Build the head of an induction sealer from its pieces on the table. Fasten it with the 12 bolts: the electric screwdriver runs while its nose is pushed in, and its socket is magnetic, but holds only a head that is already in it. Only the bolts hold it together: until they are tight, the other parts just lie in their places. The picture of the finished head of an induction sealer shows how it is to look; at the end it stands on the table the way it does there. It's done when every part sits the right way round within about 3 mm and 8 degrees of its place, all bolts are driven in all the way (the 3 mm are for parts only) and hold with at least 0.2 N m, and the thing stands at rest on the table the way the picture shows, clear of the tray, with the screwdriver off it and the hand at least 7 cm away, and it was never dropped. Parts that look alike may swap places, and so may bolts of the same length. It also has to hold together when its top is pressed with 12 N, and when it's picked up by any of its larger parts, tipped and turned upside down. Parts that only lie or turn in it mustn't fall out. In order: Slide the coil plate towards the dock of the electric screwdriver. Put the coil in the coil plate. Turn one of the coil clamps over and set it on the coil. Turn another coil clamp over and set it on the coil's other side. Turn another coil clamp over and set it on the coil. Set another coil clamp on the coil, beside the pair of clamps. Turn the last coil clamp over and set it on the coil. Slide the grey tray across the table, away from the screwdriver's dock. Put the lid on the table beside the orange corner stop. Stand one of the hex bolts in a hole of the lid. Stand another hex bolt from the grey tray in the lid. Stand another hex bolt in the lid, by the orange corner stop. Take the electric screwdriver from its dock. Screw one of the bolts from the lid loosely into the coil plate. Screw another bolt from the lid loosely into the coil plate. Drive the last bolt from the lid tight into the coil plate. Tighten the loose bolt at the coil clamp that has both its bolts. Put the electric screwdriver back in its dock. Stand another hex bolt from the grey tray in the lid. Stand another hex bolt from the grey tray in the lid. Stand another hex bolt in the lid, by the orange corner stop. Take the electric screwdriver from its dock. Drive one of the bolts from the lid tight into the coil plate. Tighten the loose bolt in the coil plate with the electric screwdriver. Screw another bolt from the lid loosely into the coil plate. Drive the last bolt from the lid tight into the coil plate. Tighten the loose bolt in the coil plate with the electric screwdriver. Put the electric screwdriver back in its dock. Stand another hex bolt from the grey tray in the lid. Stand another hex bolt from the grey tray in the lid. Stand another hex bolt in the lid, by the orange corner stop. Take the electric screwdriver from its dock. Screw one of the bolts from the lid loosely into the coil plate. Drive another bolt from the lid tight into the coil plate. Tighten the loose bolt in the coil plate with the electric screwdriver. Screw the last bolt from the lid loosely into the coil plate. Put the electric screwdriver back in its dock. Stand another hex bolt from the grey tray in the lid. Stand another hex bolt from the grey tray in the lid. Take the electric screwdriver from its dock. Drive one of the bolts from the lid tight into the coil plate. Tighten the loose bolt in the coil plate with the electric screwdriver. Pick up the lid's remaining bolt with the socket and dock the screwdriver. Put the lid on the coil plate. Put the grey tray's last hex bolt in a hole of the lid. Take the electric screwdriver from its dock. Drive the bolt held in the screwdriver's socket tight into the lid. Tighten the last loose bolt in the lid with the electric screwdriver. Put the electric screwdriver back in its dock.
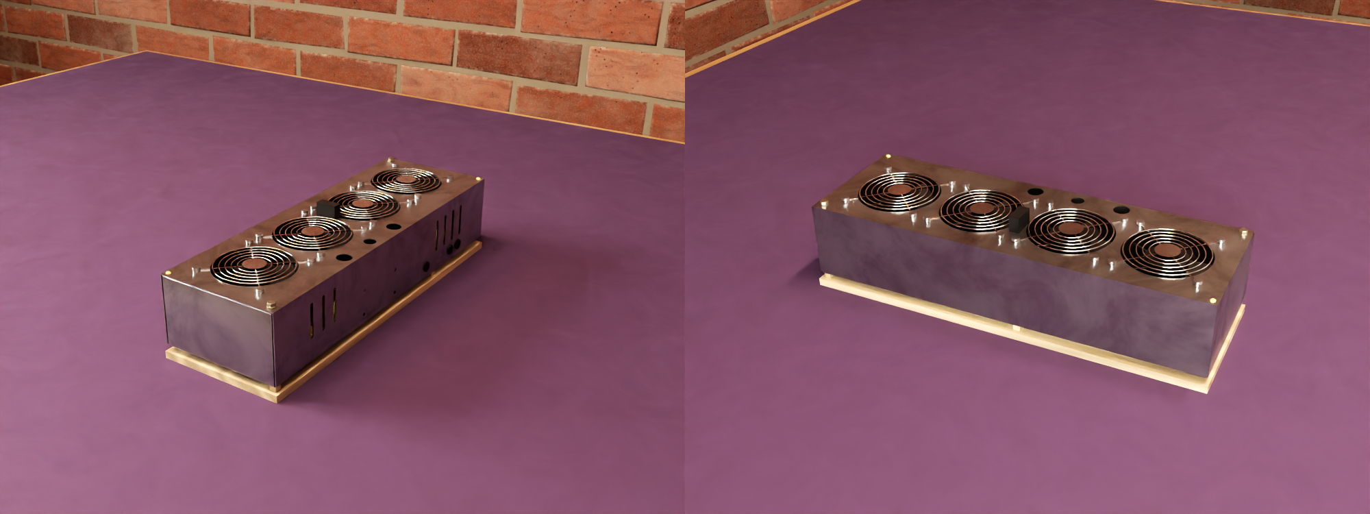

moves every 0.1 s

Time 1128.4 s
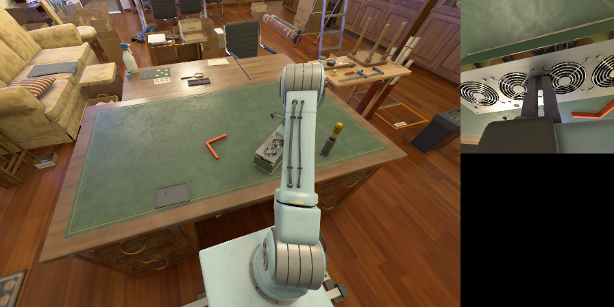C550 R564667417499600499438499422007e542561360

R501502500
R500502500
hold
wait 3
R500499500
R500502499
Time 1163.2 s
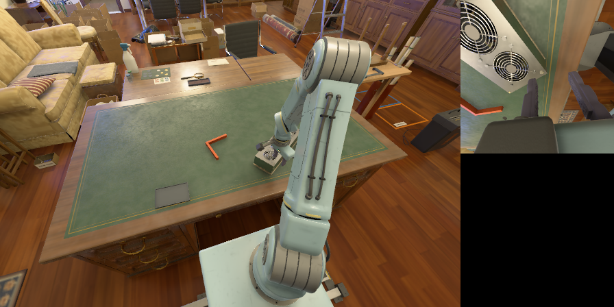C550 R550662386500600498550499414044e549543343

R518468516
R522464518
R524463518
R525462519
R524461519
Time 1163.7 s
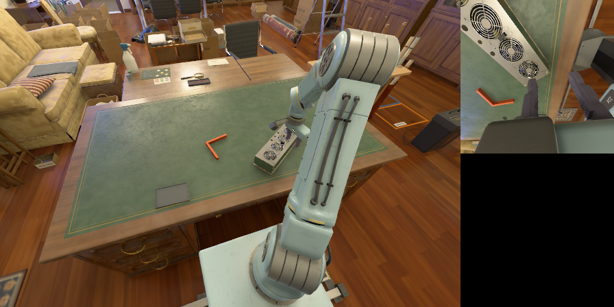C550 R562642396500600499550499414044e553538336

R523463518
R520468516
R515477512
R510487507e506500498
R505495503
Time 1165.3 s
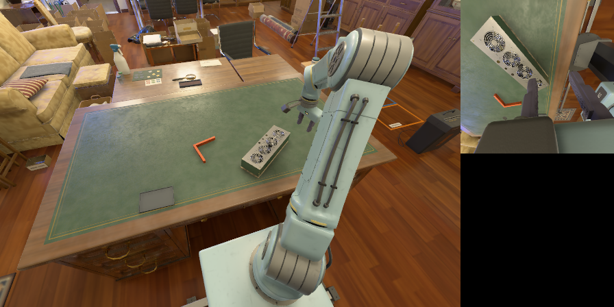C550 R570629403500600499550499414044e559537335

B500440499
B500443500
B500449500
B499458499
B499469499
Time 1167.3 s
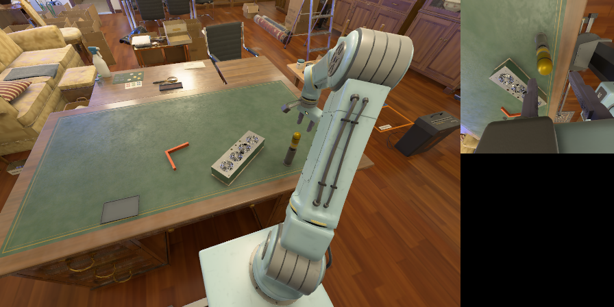C550 R570629403500600499550499414044e557537334

hold
R499504500
R498508500
R497510501
R497511501
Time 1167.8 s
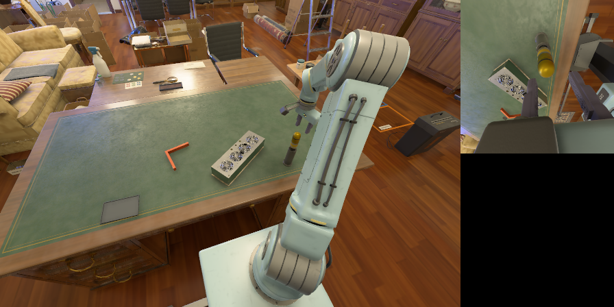C550 R569632403500600499550499414044e556538335

R498508500500499500500
hold
hold
hold
hold
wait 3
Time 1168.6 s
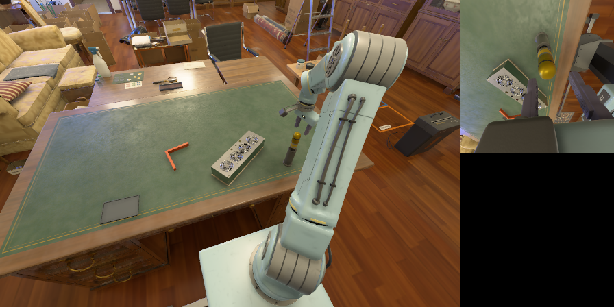C550 R569634403500600499551499414044e557539335

R500502500
R499509500
R498518500
R496527500
R496532499
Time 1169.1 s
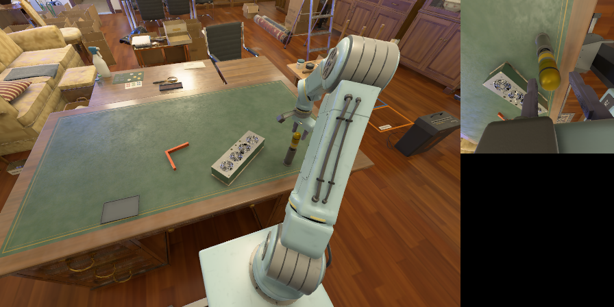C550 R568643403500600499551499414044e557541339

R497531499
R498526499
R499518499
R500511499500500500492
R502506499
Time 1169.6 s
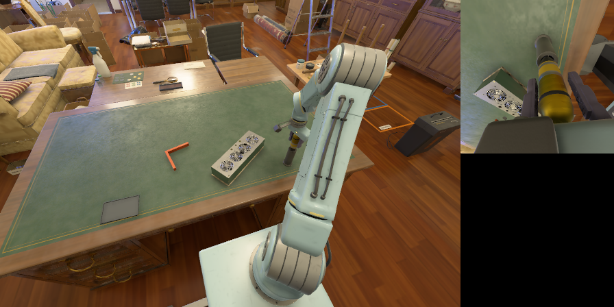C550 R567654402500600499551499414036e558546344

R502505499
R501503499
R501502499
R501502500500500500464
hold
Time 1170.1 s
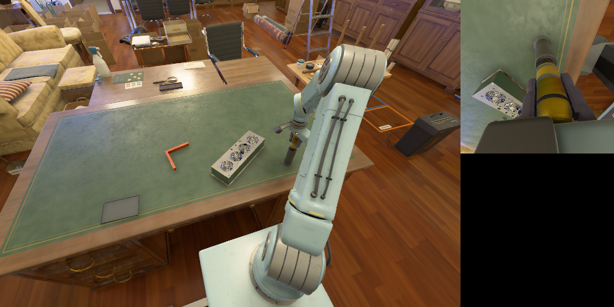C550 R568655402500600498551499414033e558547344

R500501500
hold
hold
hold
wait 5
R500498500
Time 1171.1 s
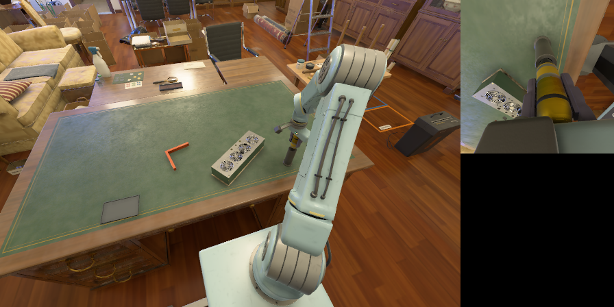C550 R568654402500600499551499414032e558547344

R500492501
R500479501
R500464501
R500452502
R499446504e495481479
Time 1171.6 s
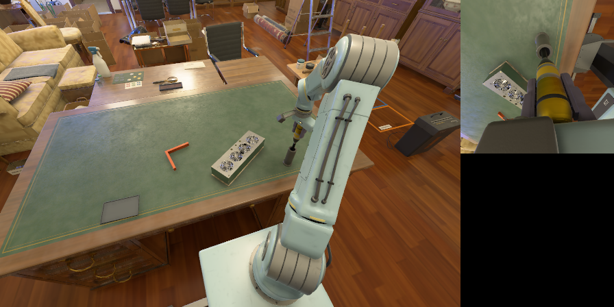C550 R568637403500600499551499414032e556541338

R499451503
R499461501
R497477502
R493489506
R483499515
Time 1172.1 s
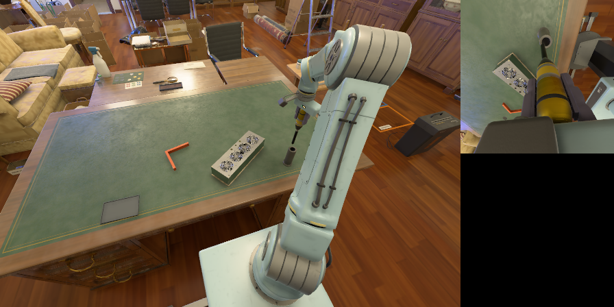C550 R565623405500600499551499414032e554536332

R472504525
R463508531
R460509533500501501500
R458508534
R458508534500500501500
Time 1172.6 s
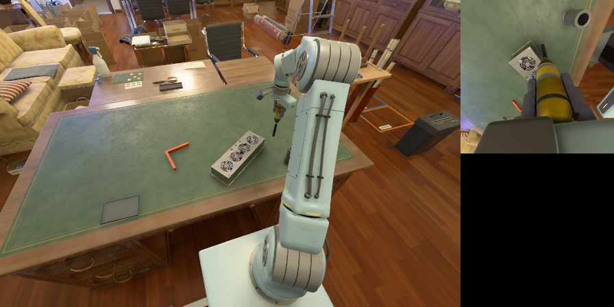C550 R545627422499600498550499414033e546544345

R458507533
R460507532500500501500
R461506532
R464507531500500501500
R472505524
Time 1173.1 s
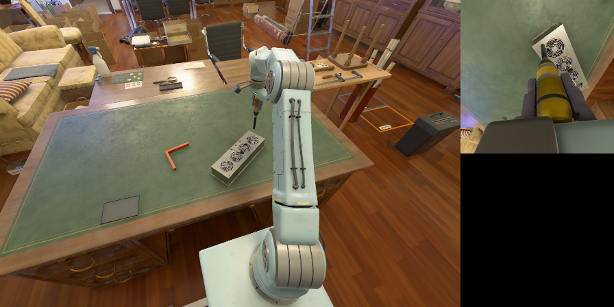C550 R524631439497600498550499414033e534560359

R481503516
R491501508500500500500
hold
R500499500
hold
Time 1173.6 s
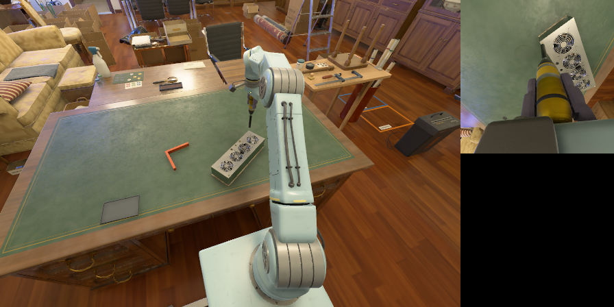C550 R520632442497600498550499414033e531566363

hold
hold
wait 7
R500500500
R501504500
R501507499
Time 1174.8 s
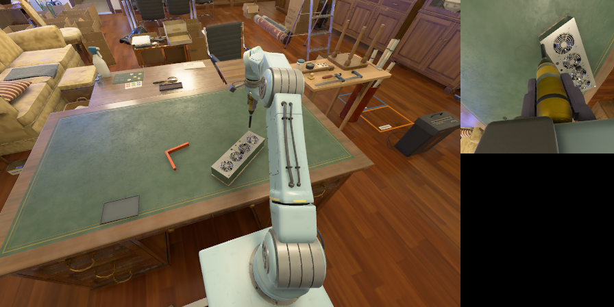C550 R520633442497600498550499414033e531566363

R501507499e505502501
R500505499
R500504500
R499504500
R499503500
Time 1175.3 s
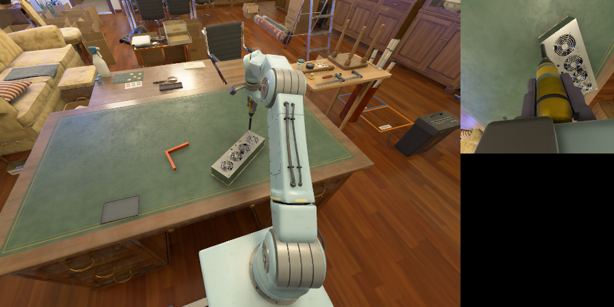C550 R520636442497600498550499414033e532567364

R499502500
R499502500
hold
R499502500
hold
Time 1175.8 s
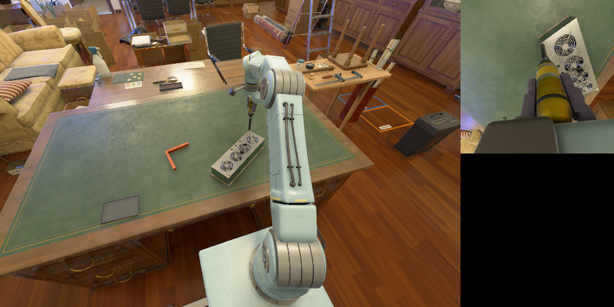C550 R520637442498600498550499414032e532567364

hold
hold
hold
hold
R500501500
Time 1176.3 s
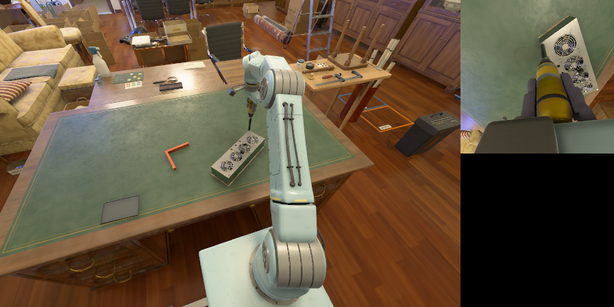C550 R520637442498600498550499414033e532567364

R500500500
R500499500
R500499499
hold
R500501500
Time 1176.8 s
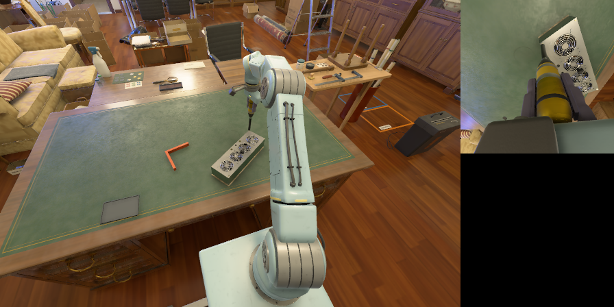C550 R520637442497600498550499414032e532567364

R500502500
hold
R500499500
hold
hold
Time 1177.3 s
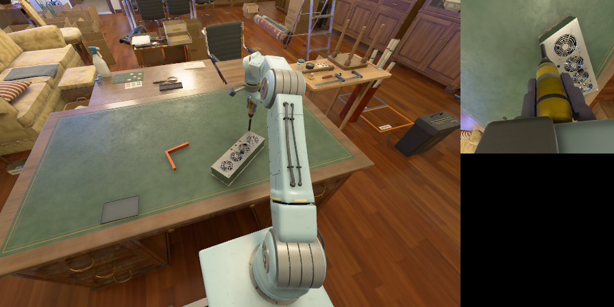C550 R520638442497600498550499414033e532567364

hold
hold
hold
hold
R500500500
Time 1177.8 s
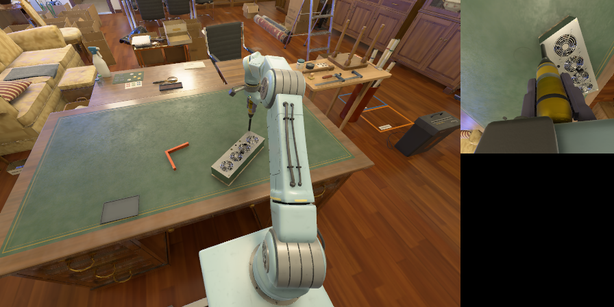C550 R520638442497600498550499414032e532567364

R500501500
R500502499
R501502499
R501502499
R500504500
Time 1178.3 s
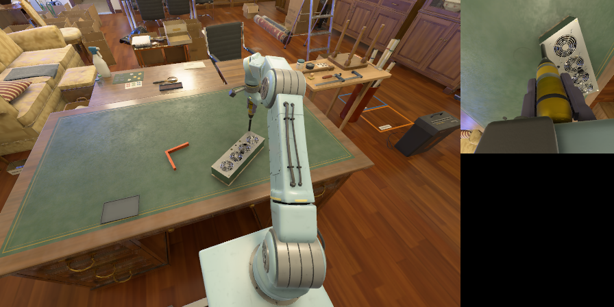C550 R520638442497600498551499414033e532567364

R500504500
R500505500
hold
hold
hold
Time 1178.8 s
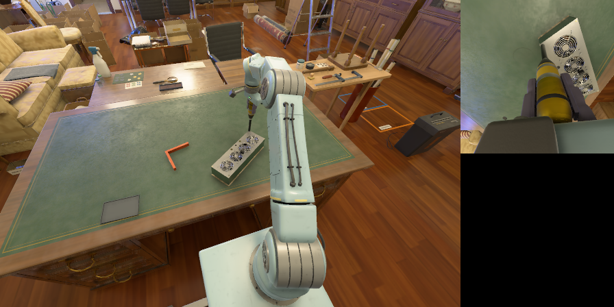C550 R520639442497600498551499414032e532567364

hold
hold
hold
hold
hold
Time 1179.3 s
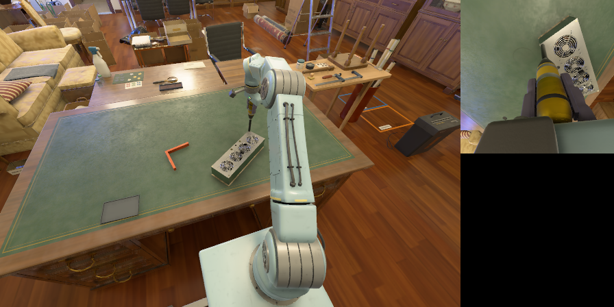C550 R520639442497600498551499414032e532567364

hold
hold
hold
hold
hold
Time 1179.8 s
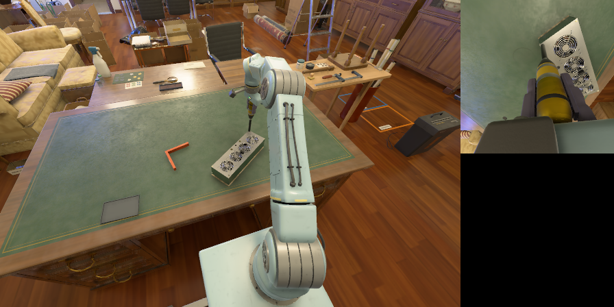C550 R520639442497600498551499414033e532567364

hold
hold
hold
R499504500
hold
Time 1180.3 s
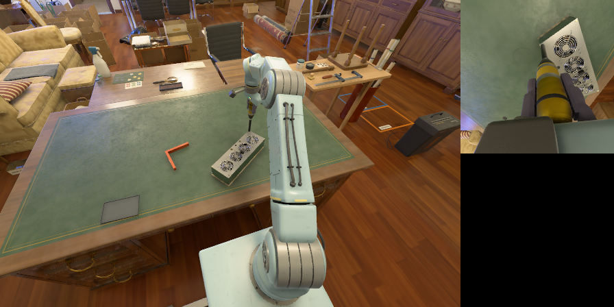C550 R520639442497600498550499414033e532568364

hold
R500504500
R500504499
hold
R500504500
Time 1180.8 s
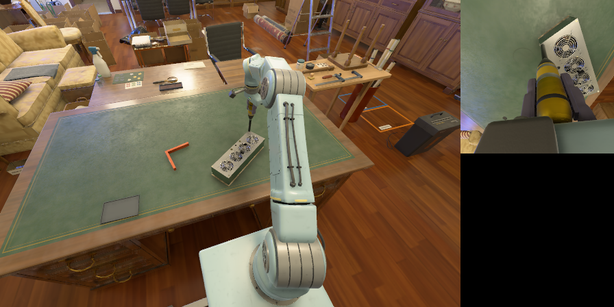C550 R520639442497600498551500414032e532567364

hold
hold
R500504500
R499504500
hold
